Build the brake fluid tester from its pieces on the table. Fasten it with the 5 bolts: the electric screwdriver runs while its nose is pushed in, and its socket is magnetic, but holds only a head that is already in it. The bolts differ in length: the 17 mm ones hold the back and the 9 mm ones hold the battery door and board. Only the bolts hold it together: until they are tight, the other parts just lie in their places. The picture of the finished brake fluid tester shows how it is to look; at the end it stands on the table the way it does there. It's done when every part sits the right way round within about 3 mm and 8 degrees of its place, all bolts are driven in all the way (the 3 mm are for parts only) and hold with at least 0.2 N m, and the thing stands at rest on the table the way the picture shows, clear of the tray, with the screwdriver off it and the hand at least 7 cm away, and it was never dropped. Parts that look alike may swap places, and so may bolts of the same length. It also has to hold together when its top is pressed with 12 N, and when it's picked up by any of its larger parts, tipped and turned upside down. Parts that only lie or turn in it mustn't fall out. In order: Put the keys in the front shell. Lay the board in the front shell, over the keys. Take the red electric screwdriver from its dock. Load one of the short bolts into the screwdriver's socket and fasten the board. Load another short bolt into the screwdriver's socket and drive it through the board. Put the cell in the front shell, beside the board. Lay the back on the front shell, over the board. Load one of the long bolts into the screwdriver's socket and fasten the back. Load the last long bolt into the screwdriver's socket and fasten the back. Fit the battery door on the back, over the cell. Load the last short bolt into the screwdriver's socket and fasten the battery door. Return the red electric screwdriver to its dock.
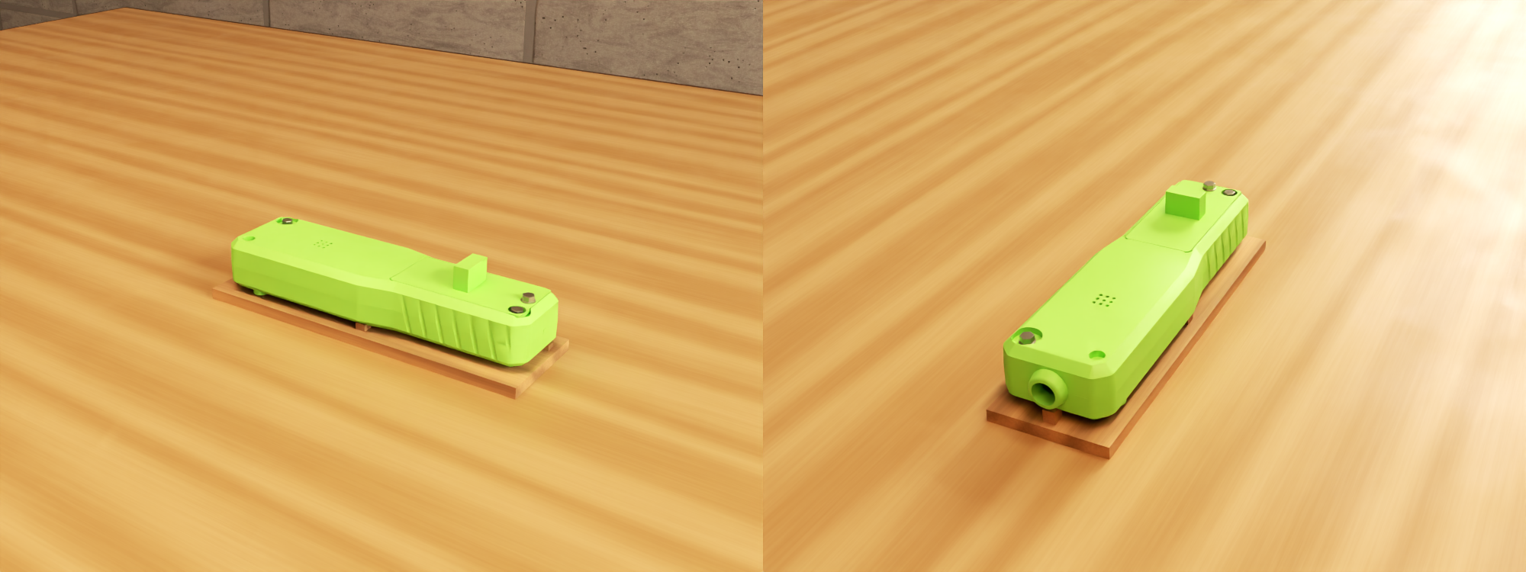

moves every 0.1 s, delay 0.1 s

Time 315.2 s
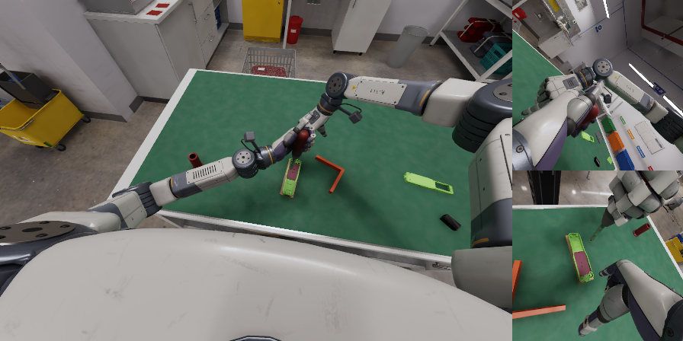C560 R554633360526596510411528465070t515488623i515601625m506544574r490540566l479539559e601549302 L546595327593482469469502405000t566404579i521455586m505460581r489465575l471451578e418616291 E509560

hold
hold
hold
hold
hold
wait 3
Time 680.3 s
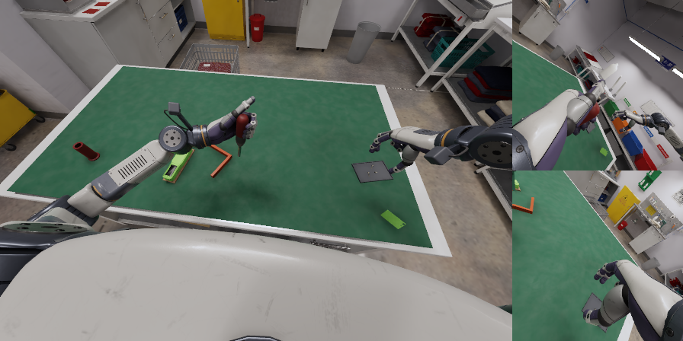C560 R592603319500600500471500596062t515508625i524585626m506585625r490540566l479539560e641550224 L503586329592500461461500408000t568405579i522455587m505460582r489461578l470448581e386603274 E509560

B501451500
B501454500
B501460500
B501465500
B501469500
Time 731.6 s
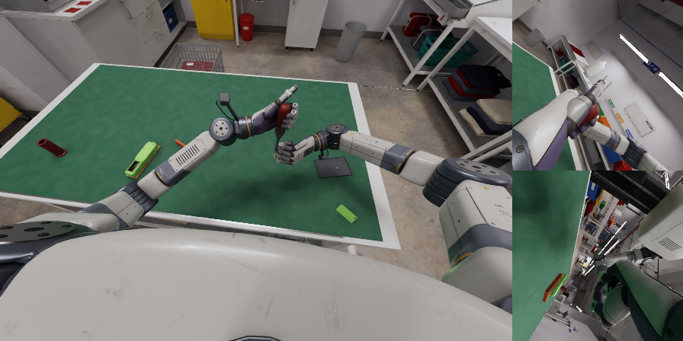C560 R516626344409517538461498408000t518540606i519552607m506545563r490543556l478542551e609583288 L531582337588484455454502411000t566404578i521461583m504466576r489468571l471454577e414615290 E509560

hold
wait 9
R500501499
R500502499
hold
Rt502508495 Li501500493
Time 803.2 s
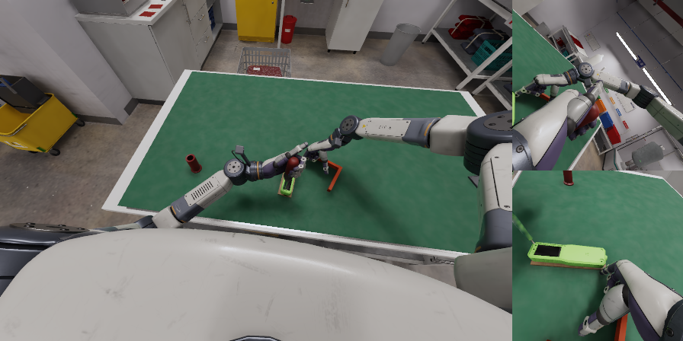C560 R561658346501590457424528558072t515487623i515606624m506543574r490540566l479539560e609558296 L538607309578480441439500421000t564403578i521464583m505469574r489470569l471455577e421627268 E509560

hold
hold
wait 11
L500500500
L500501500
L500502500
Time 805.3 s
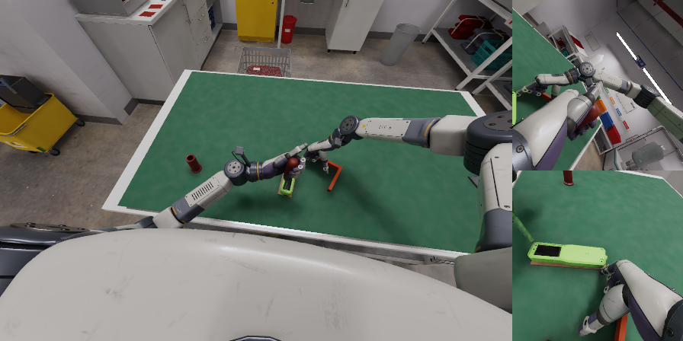C560 R561658346501590457424528558072t515487623i515606624m506543574r490540566l479539560e609558296 L538608310578480441439500421000t564403578i521464583m505469574r489470569l471455577e422628268 E509560

L500501500
L500501500
L500501500
L501501500
L500502500
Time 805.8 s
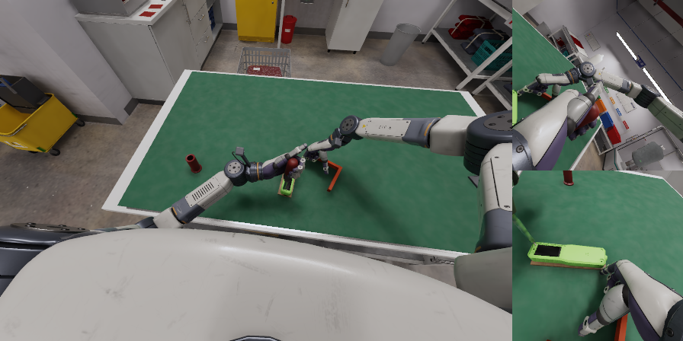C560 R561658346501590457424528558072t515487623i515606624m506543574r490540566l479539560e609558296 L538609310578480441439500421000t564403578i521464583m505469574r489470569l471455577e422628267 E509560

hold
L500502499
hold
L500502500
hold
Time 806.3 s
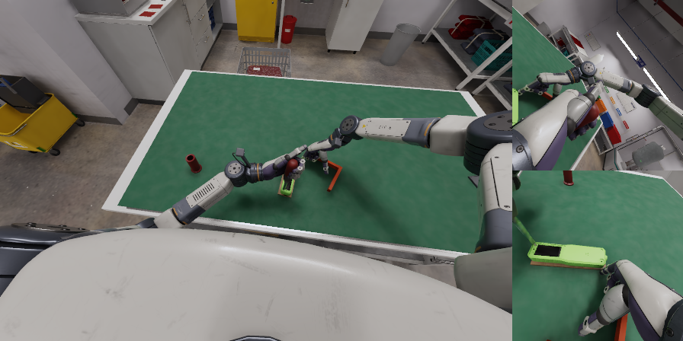C560 R561658346501590457424528558072t515487623i515606624m506543574r490540566l479539560e609558296 L538610310578480441439500421000t564403578i521464583m505469574r489470569l471455577e423628267 E509560

L500502500
L500502500
L499502500
L499501499
L500502499
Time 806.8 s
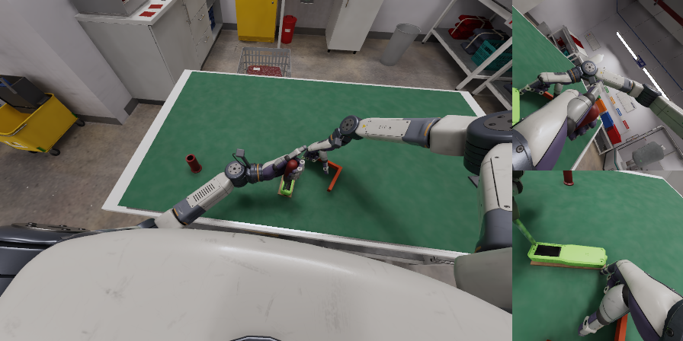C560 R561658346501590457424528558072t515487623i515606624m506543574r490540566l479539560e609558296 L538611310578480441439500421000t564403578i521464583m505469574r489470569l471455577e423628266 E509560

L500502500
L500499500
hold
hold
hold
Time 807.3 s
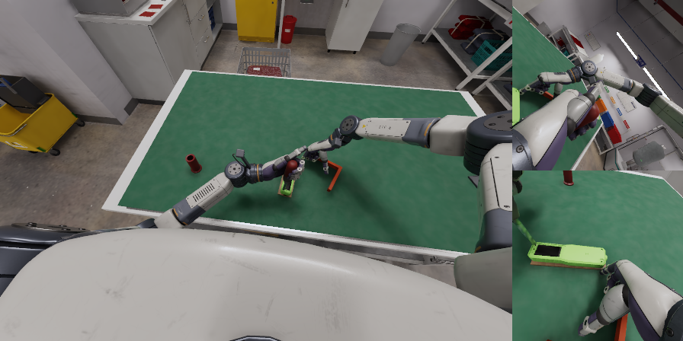C560 R561658346501590457424528558072t515487623i515606624m506543574r490540566l479539560e609558296 L538611309578480440439500421000t564403578i521464583m505469574r489470569l471455577e423628266 E509560

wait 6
L500500500
L500501501
L500502501
L500503501
L500504501
L500505501
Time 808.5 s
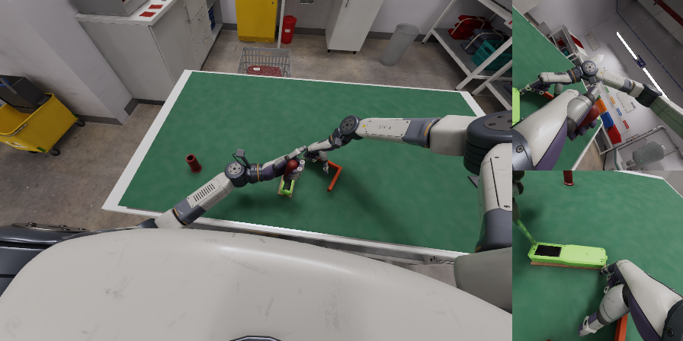C560 R561658346501590457424528558072t515487623i515606624m506543574r490540566l479539560e609558296 L538612310578480440439500421000t564403578i521464583m505469574r489470569l471455577e423629267 E509560

hold
hold
L499504501
hold
hold
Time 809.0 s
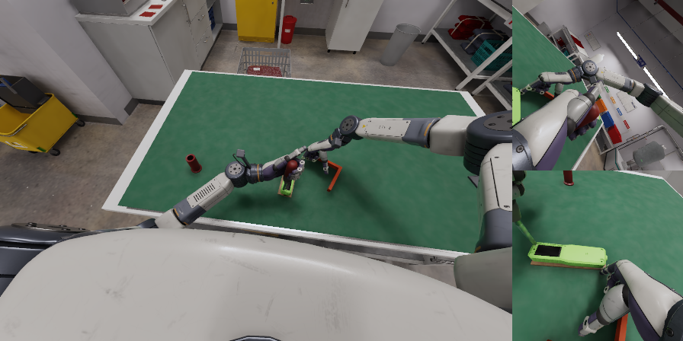C560 R561658346501590457424528558072t515487623i515606624m506543574r490540566l479539560e609559296 L538612310578481440439500421000t564403578i521464583m505469574r489470569l471455577e423629267 E509560

L499504501
hold
L500504501
L500504501
hold
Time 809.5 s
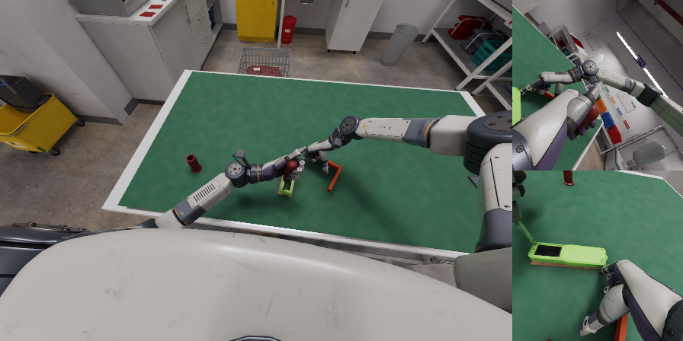C560 R561658346501590457424528558072t515487623i515606624m506543574r490540566l479539560e609558296 L538612310578481440439500421000t564403578i521464583m505469574r489470569l471455577e423629267 E509560

L499504501
hold
L499505501
hold
L499505501
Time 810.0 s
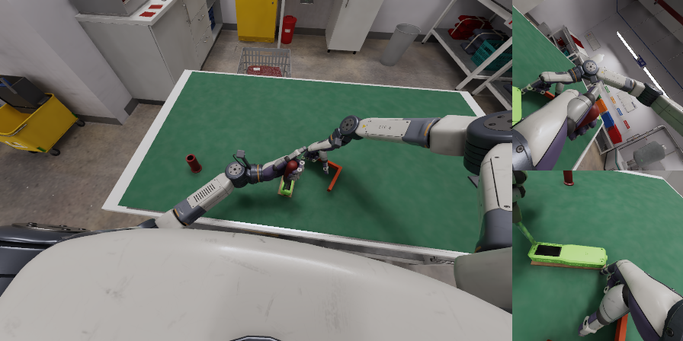C560 R561658346501590457424528558072t515487623i515606624m506543574r490540566l479539560e609558296 L538613310578481441439500420000t565403578i521464583m505469574r489470569l471455577e423629266 E509560

hold
L500505501
hold
hold
hold
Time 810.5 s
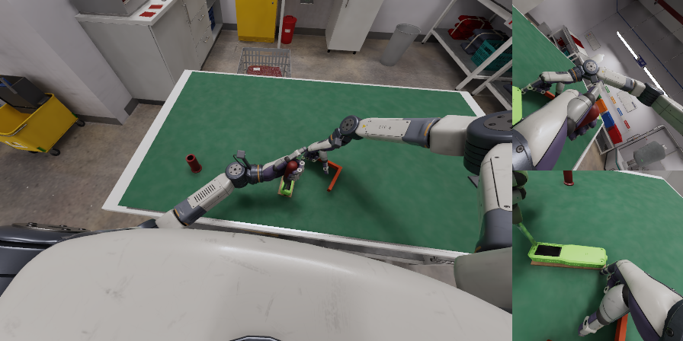C560 R561658346501590457424528558072t515487623i515606624m506543574r490540566l479539560e609558296 L538613310578481441439500420000t565403578i521464583m505469574r489470569l471455577e424629266 E509560

hold
hold
L499505501
hold
hold
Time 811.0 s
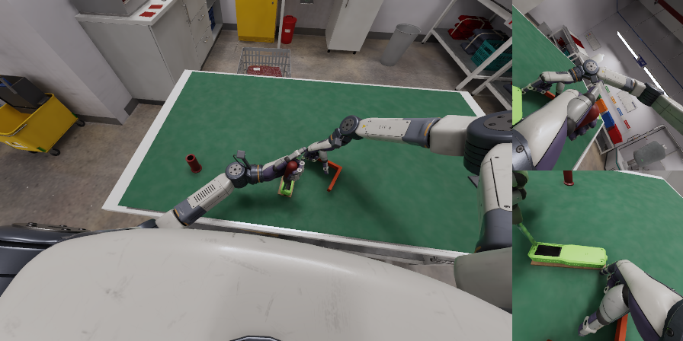C560 R561658346501590457424528558072t515487623i515606624m506543574r490540566l479539560e609558296 L538613310578481440439500420000t565403578i521464583m505469574r489470569l471455577e424629266 E509560

hold
hold
hold
hold
hold
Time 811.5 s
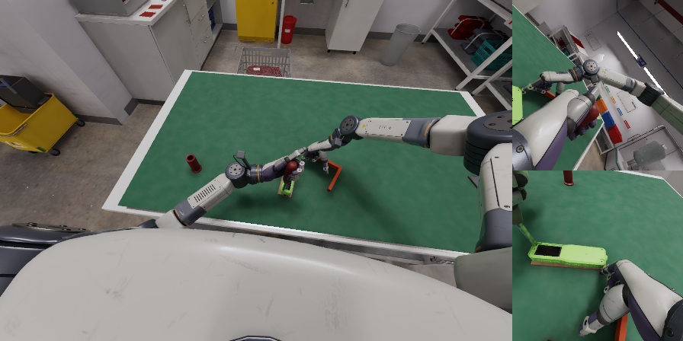C560 R561658346501590457424528558072t515487623i515606624m506543574r490540566l479539560e609558296 L538613310578481440439500420000t565403578i521464583m505469574r489470569l471455577e424629266 E509560

L499504502
hold
L499504501
hold
hold
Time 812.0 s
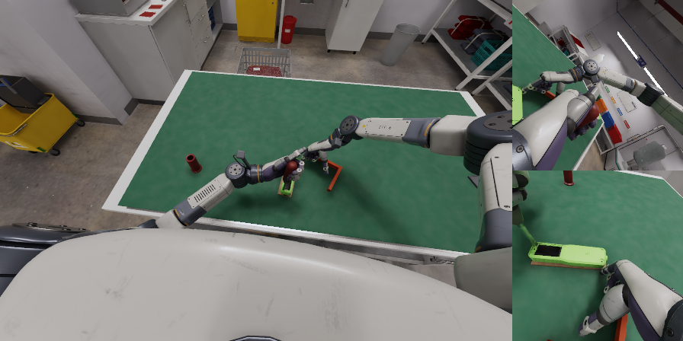C560 R561658346501590457424528558072t515487623i515606624m506543574r490540566l479539560e609558296 L538613310578481441439500420000t565403578i521464583m505469574r489470569l471455577e424629266 E509560

hold
L499505501
hold
hold
L500504501
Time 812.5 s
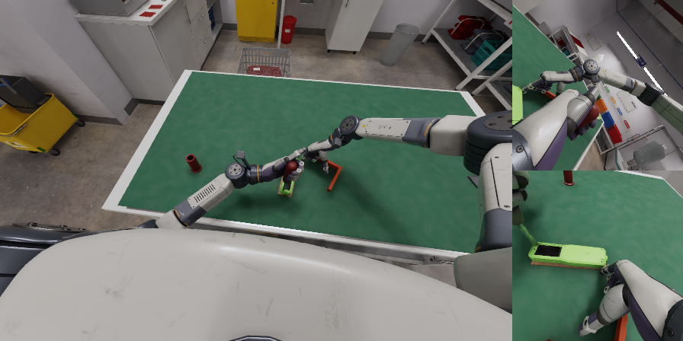C560 R561658346501590457424528558072t515487623i515606624m506543574r490540566l479539560e609558296 L538614310578481440439500421000t565403578i521464583m505469574r489470569l471455577e424629266 E509560

L500505501
hold
hold
hold
L499505501
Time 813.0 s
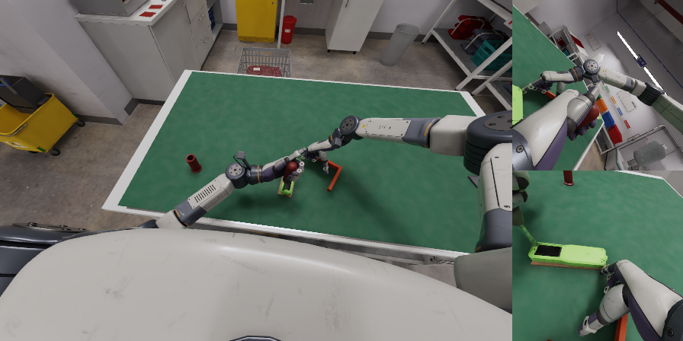C560 R561658346501590457424528558072t515487623i515606624m506543574r490540566l479539560e609558296 L538614310578481440439500421000t565403578i521464583m505469574r489470569l471455577e424629266 E509560

hold
hold
hold
hold
hold
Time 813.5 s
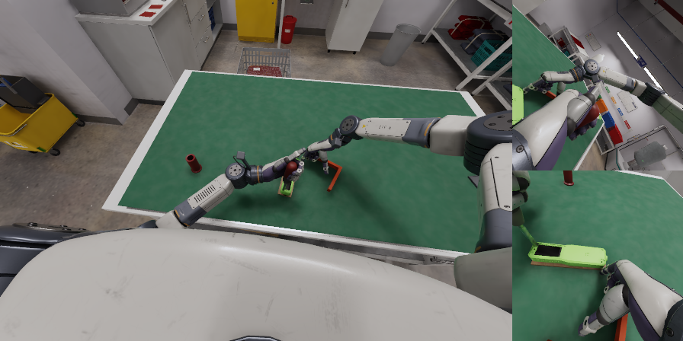C560 R561658346501590457424528558072t515487623i515606624m506543574r490540566l479539560e609558296 L538614310578481441440500420000t565403578i521464583m505469574r489470569l471455577e424629266 E509560

hold
hold
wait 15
R500498501
R500495500 L500504501
R500490500 L500504501499499500500
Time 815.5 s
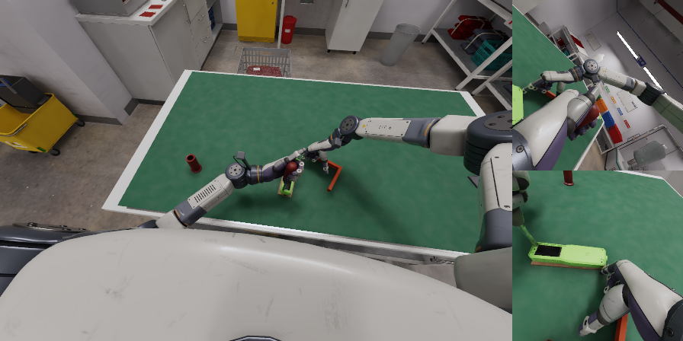C560 R561657346501590457424528558072t515487623i515606624m506543574r490540566l479539560e609558296 L538614310578481440439500421000t565403578i521464583m505469574r489470569l471455577e424629266 E509560

R500485501
R500481501 L500503501499498500500
R499482498
R495486494
R490492489 L500503501499499499500
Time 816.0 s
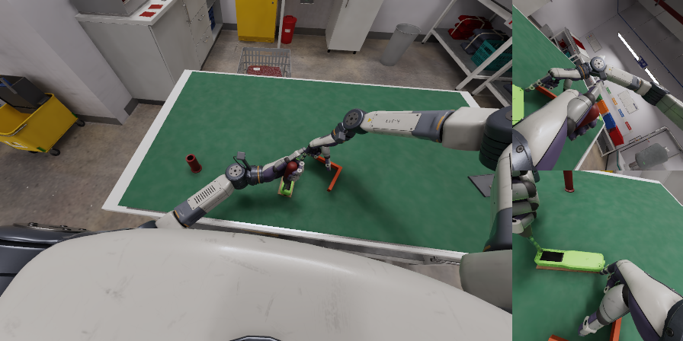C560 R561649345501590457424528558072t515487623i515606624m506543574r490540566l479539560e612551295 L539614310579481442441500419000t565403578i521464583m505469574r489470569l471455577e424629265 E509560

R486497484 L500503501499498499500
R485498482 L500502501499498500500
R484500481 L500502501499498500500
R484500482
R484500482
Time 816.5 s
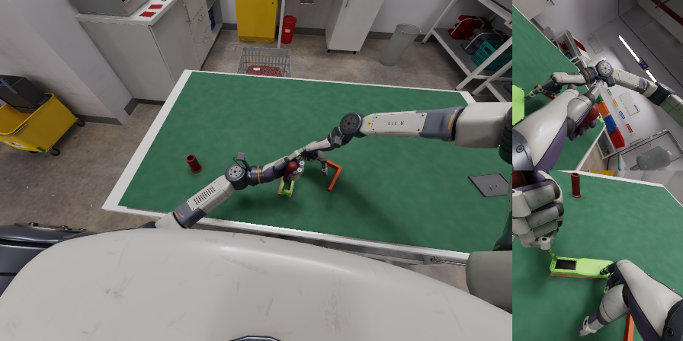C560 R553648336501590457424528558072t515487623i515606624m506543574r490540566l479539560e612547294 L539613310581481444443499418000t565403578i521464583m505469574r489470569l471455577e424629264 E509560

R484499482 L499502500500498500500m500498492
R487501485 L500502500
R490503489 L500502501499499499500
R494505494 L500502501499499500500
R498506498 L500501501499499500500r500499495
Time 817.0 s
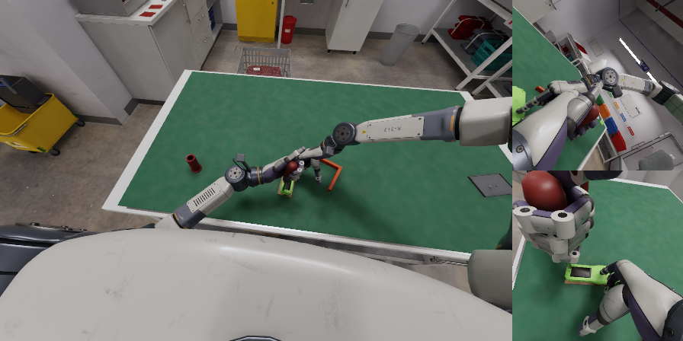C560 R547648329501590457424528558072t515487623i515606624m506543574r490540566l479539560e611544295 L539613311582481446445500416000t565403578i521464583m505469573r489470569l471455577e424629263 E509560

R500507499 L500501501499498500500
R500505500 L500501501
R500504500 L500501500500499500500
L500500501500499500500
L500498501
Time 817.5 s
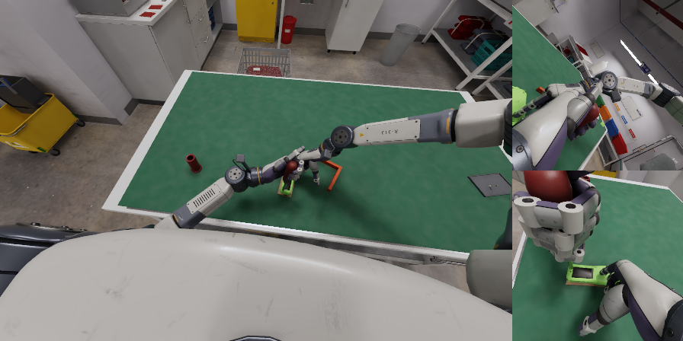C560 R546650329500591458424527558071t515487623i515605624m506543574r490540566l479539560e611545296 L539613311583481448447500415000t565403578i521464583m505469573r489471569l471455577e424630263 E509560

L500495501499499500500
L500494500
Ri499503499 L500494500
L500497500
hold
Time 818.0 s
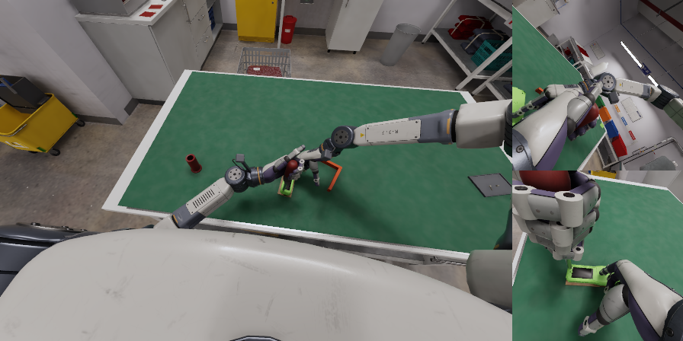C560 R546650329500591458423527559071t515487623i516604624m506543574r490540566l479539560e611545295 L539611311584480449448499415000t564403578i521464583m505469573r489471569l471455577e423629263 E509560

Ri499503499
hold
Ri499504498
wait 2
L500498501
R501503499i499505498 L500494501
L500486500
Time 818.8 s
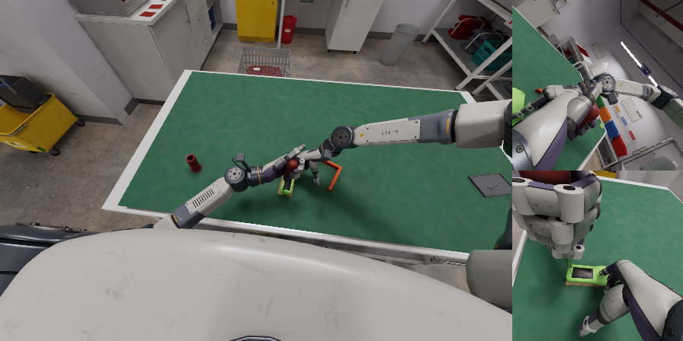C560 R546650329500591458423527558071t515487623i515604624m506543574r490540566l479539560e611545295 L539610311584480449448499415000t564403578i521464583m505469573r489471569l471455577e423629263 E509560

R501502499i499505498 L500477500
R501496500 L499469500
R500489500i499504498 L499466502e486488526
R500481501i500501499 L499469501e487487525
R500475500i501499500 L499476500e490488521
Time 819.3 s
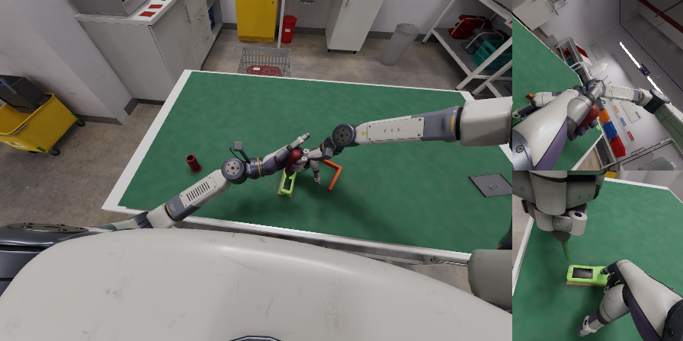C560 R547646328500590457424528558072t515487623i515606624m506543574r490540566l479539560e611542294 L539595311584480449448499415000t564403578i521464583m505469573r489471569l471455577e417624273 E509560

R500477500 L499487499e494493512
R500483499i500502499 Le497497506
R500491499i500503499 L500499500
R500496500
hold
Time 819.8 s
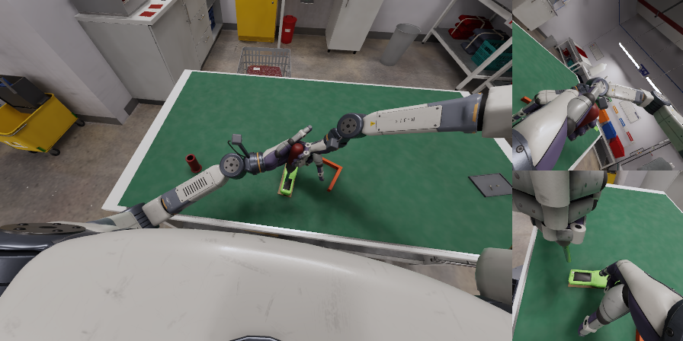C560 R547638328501590457424528558071t515487623i515603625m506543574r490540566l479539560e612536293 L539592311584480449448499415000t564403578i521464583m505469573r489471569l471455577e415623276 E509560

L500500500501500500500
hold
hold
hold
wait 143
B501499500
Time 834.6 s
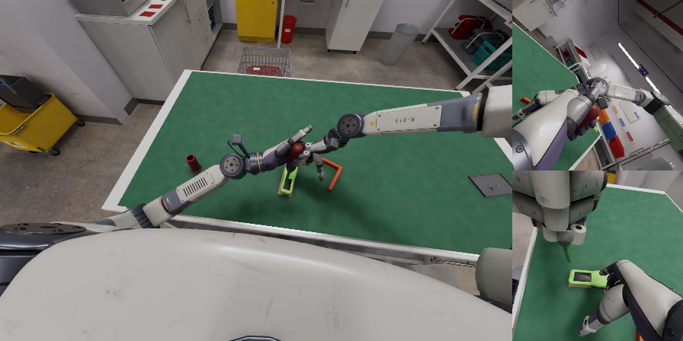C560 R547638328501590457424528558071t515487623i515604624m506543574r490540566l479539560e612537293 L539592311584480449448500415000t564403578i521464583m505469573r489471569l471455577e416623276 E509560

B501495500
B500487500
B500478500
B500469500
B501461500
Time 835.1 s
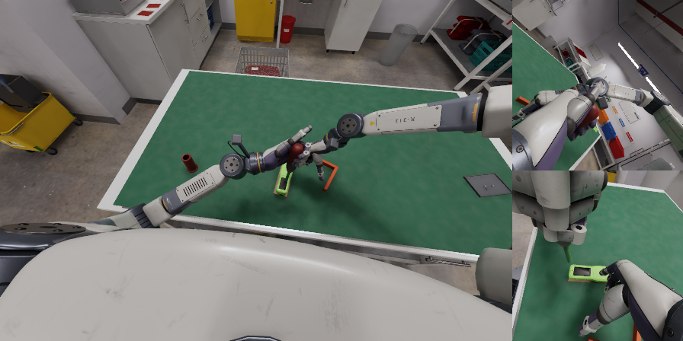C560 R547638328501590457424528558071t515487623i515604624m506543574r490540566l479539560e611536293 L539592311584480449448500415000t564403578i521464583m505469573r489471569l471456577e415623276 E509560

B501454500
B501448500
B501443500
B501437500
B501433500
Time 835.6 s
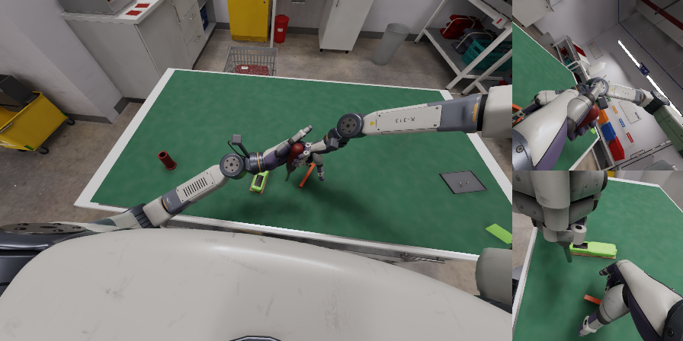C560 R547638328501590457424528558071t515487623i515604624m506543574r490540566l479539560e609536293 L539592311584480449448500415000t564403578i521464583m505469573r489471569l471456577e413623276 E509560

B501430500
B501428500
B502427500
B502426500
B501428500
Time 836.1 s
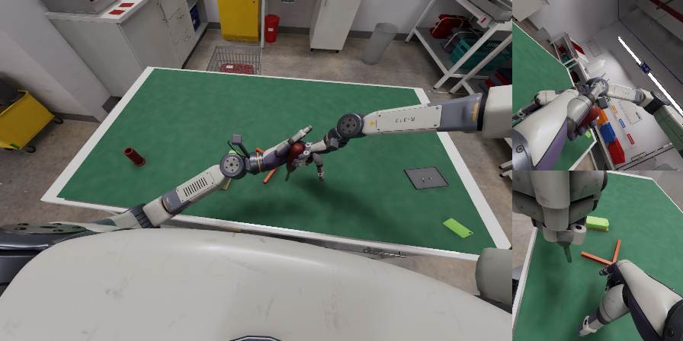C560 R547638328501590457424528558071t515487623i515604624m506543574r490540566l479539560e609537293 L539592311584480449448500415000t564403578i521464583m505469573r489471569l471455577e412623277 E509560

B501430500
B501434500
B501438500
B501442500
B501449500
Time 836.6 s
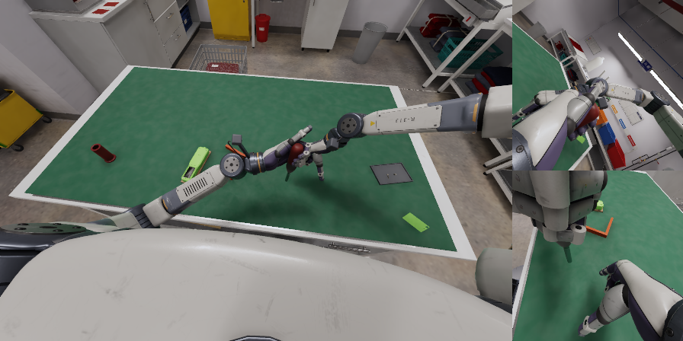C560 R546638328500590457424528558071t515487623i515604624m506543574r490540566l479539560e612537293 L539592311584480449448500415000t564403578i521464583m505469573r489471569l471455577e415623276 E509560

B501455500
B501462500
B501469500
B500478500
B500487500
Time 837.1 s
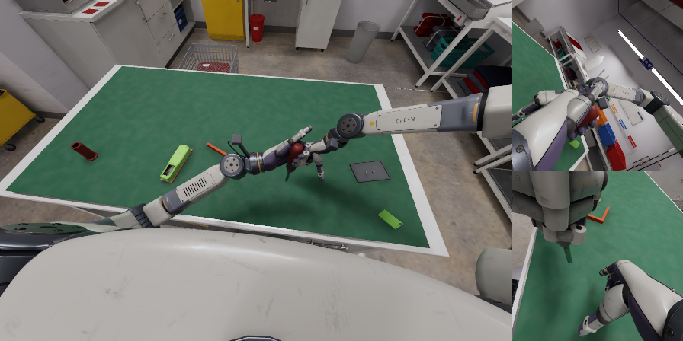C560 R546638328500590457424528558071t515487623i515604624m506543574r490540566l479539560e612537293 L539592311584480449448500415000t564403578i521464583m505469573r489471569l471455577e415623276 E509560

hold
hold
hold
hold
hold
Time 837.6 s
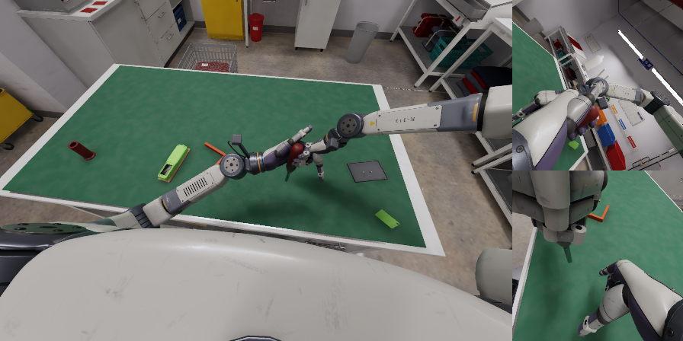C560 R547638328501590457424528558071t515487623i515604624m506543574r490540566l479539560e613537293 L539592311584480449448500415000t564403578i521464583m505469573r489471569l471455577e416623276 E509560

hold
hold
hold
hold
hold
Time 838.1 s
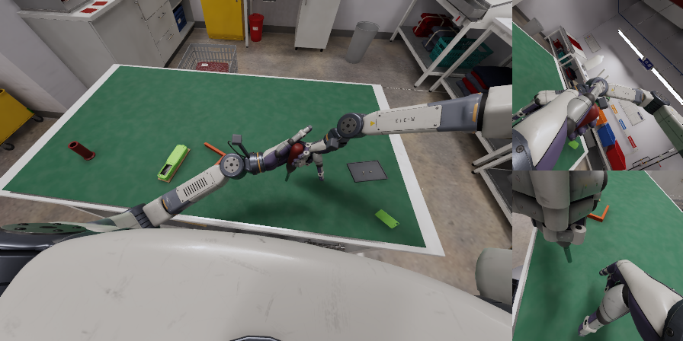C560 R547638328501590457424528558071t515487623i515604624m506543574r490540566l479539560e612537293 L539592311584480449448500415000t564403578i521464583m505469573r489471569l471455577e416623276 E509560

hold
hold
hold
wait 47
R503500500501499500500t500511501i500489501 L497499501
R509501502502498500500t500512501i500488501 L491498502501499501500
